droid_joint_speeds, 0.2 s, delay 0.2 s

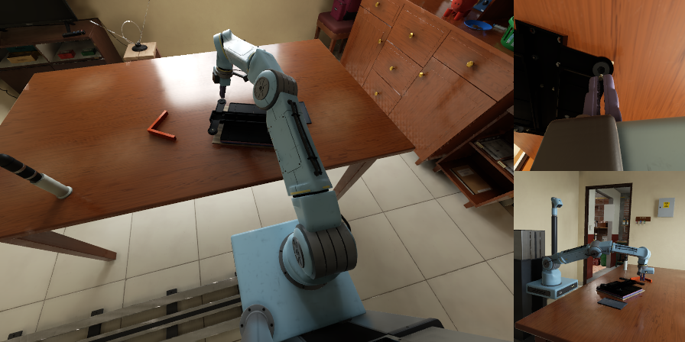R joints 2 66 34 38 -46 95 -112, 754 137 86, -2 23 -97, 98 18 2, 6. Torso joints 399. Base. Camera 7 167 612, 52 -13 -84, -24 -97 0

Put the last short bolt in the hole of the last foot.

[-0.01, 0.04, -0.01, -0.03, 0.00, 0.00, -0.01, 1.00, 0.000, 0.000, 0.000, 0.00]
